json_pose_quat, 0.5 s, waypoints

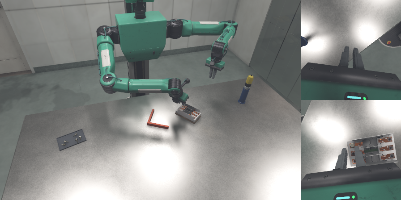R 548 147 72, -26 38 -89, 81 59 2, 20. L 434 401 152, 0 0 -100, -81 -58 1, 11. Base. Camera 1457 -287 943, -74 19 -65, 25 97 -1
{"right": {"position": [0.548, 0.147, 0.072], "rotation": [0.208, -0.440, -0.866, -0.116], "gripper": 0.020}, "left": {"position": [0.434, 0.401, 0.152], "rotation": [0.003, 0.889, -0.458, -0.001], "gripper": 0.011}, "base": [0.000, 0.000, 0.000]}

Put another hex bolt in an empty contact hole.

{"right": {"position": [0.560, -0.039, 0.078], "rotation": [0.049, -0.485, -0.873, 0.007]}, "left": {"position": [0.434, 0.401, 0.153], "rotation": [0.002, 0.889, -0.458, -0.001]}}
